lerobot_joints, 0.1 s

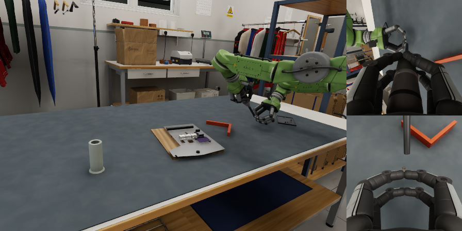R joints -8 4 60 14 72 -92 25, 548 44 45, -1 69 -72, 100 1 0, 0, tips 19 -6 130, 18 7 130, -18 6 130, -18 -5 130. L joints 20 0 77 18 95 -130 -52, 552 173 179, 8 -73 -67, -2 68 -74, 0, tips 22 4 142, 18 -10 144, -18 -9 143, -18 17 145. Torso joints 703. Base. Camera -129 990 404, 81 -50 -31, -51 -86 6
{"right_j1.pos": -8.2, "right_j2.pos": 4.5, "right_j3.pos": 60.1, "right_j4.pos": 14.3, "right_j5.pos": 72.1, "right_j6.pos": -91.8, "right_j7.pos": 24.8, "right_grip.pos": 0, "right_thumb_x.pos": 18.9, "right_thumb_y.pos": -5.9, "right_thumb_z.pos": 130.0, "right_index_x.pos": 18.4, "right_index_y.pos": 6.6, "right_index_z.pos": 130.3, "right_middle_x.pos": -18.4, "right_middle_y.pos": 6.1, "right_middle_z.pos": 129.6, "right_ring_x.pos": -18.4, "right_ring_y.pos": -5.5, "right_ring_z.pos": 129.7, "left_j1.pos": 19.6, "left_j2.pos": -0.2, "left_j3.pos": 77.4, "left_j4.pos": 18.1, "left_j5.pos": 95.0, "left_j6.pos": -130.2, "left_j7.pos": -51.6, "left_grip.pos": 0, "left_thumb_x.pos": 22.0, "left_thumb_y.pos": 4.5, "left_thumb_z.pos": 141.5, "left_index_x.pos": 18.4, "left_index_y.pos": -9.7, "left_index_z.pos": 143.6, "left_middle_x.pos": -18.4, "left_middle_y.pos": -8.7, "left_middle_z.pos": 143.4, "left_ring_x.pos": -18.4, "left_ring_y.pos": 16.9, "left_ring_z.pos": 145.1, "t1.pos": 703.4, "forward.pos": 0.0, "left.pos": 0.0, "turn_left.pos": 0.0}

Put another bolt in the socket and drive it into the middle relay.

{"right_j1.pos": -9.3, "right_j2.pos": 4.7, "right_j3.pos": 60.2, "right_j4.pos": 14.3, "right_j5.pos": 71.9, "right_j6.pos": -91.2, "right_j7.pos": 25.4, "right_grip.pos": 0, "right_thumb_x.pos": 18.8, "right_thumb_y.pos": 1.1, "right_thumb_z.pos": 125.9, "right_index_x.pos": 17.9, "right_index_y.pos": -7.4, "right_index_z.pos": 119.8, "right_middle_x.pos": -18.4, "right_middle_y.pos": -6.4, "right_middle_z.pos": 122.0, "right_ring_x.pos": -18.4, "right_ring_y.pos": 7.0, "right_ring_z.pos": 122.1, "left_j1.pos": 19.6, "left_j2.pos": -0.5, "left_j3.pos": 77.7, "left_j4.pos": 18.1, "left_j5.pos": 95.1, "left_j6.pos": -130.4, "left_j7.pos": -51.4, "left_grip.pos": 0, "left_thumb_x.pos": 18.1, "left_thumb_y.pos": -3.3, "left_thumb_z.pos": 136.5, "left_index_x.pos": 18.4, "left_index_y.pos": 12.4, "left_index_z.pos": 131.0, "left_middle_x.pos": -18.4, "left_middle_y.pos": 11.9, "left_middle_z.pos": 130.9, "left_ring_x.pos": -18.4, "left_ring_y.pos": -11.1, "left_ring_z.pos": 130.9, "t1.pos": 703.5, "forward.pos": 0.0, "left.pos": 0.1, "turn_left.pos": 0.0}
